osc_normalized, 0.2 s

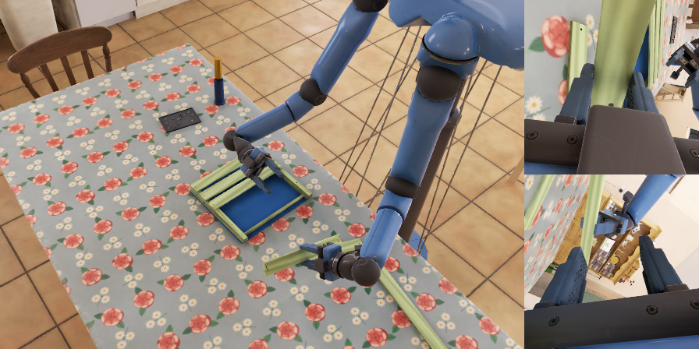R 447 54 156, -36 93 -6, -64 -20 74, 58. L 427 325 124, 44 -73 -52, -5 -60 80, 39. Base. Camera 818 1112 1414, -20 -64 -74, -96 27 2

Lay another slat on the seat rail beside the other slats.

[-0.080, 0.094, -0.076, -0.027, 0.242, 0.005, -0.24, 0.013, -0.291, 0.059, -0.176, -0.156, -0.085, 0.47, 0.000, 0.000, 0.000]
